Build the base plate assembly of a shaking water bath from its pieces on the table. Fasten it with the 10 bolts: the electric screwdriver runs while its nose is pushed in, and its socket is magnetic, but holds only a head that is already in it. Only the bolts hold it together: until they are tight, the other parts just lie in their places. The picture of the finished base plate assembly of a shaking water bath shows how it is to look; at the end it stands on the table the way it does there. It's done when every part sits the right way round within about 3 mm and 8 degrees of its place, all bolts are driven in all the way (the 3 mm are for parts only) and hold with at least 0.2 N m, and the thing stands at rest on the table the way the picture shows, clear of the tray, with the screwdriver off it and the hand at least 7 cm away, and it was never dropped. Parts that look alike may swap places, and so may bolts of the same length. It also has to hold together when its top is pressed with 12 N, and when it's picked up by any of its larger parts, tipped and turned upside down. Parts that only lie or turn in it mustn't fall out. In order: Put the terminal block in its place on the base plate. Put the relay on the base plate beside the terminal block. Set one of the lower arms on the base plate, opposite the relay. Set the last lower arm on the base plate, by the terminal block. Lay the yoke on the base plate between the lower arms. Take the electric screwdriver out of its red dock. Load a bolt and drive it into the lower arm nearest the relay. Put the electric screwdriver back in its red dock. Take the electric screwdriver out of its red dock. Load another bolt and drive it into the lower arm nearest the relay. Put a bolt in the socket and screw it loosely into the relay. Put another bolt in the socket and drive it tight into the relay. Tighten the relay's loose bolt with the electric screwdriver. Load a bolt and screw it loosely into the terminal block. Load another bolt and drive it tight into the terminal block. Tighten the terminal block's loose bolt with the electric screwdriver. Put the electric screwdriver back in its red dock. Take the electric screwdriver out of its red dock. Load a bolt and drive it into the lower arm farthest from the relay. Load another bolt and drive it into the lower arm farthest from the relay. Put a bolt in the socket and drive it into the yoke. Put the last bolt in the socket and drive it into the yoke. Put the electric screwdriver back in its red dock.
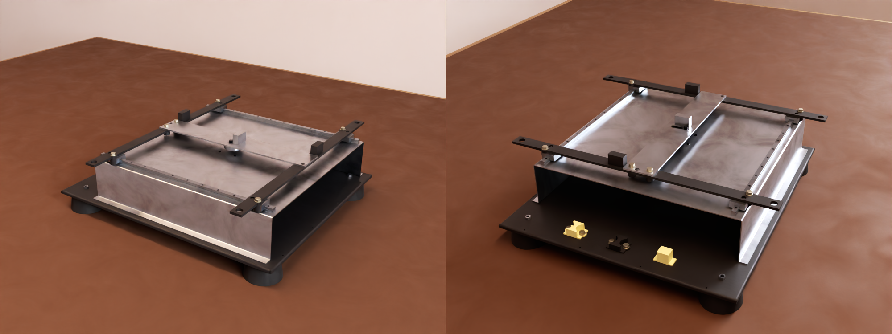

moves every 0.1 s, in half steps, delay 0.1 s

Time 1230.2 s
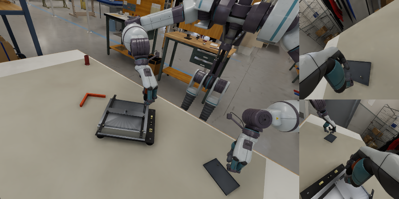C537 R513608392502600502538501407022t521535653i534576654m509579654e480554526 L617647334500600497539503592002t524458633i527426635m509446593e740570376

L500500500500504500500
L500500500500512500500
L500500500500522503500
L499500498500530503500
L499500498500534503500
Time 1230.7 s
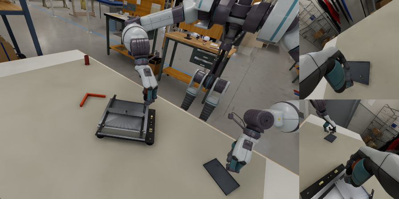C537 R513608392502600502538501407022t521535653i534576654m509579654e480554526 L616647334499600497547503588002t524458633i527426635m509446593e742567375

L497500500500534503500
L496500498501536502500
L496500498501536502500
L496500498500536503500
L497502500500536503500
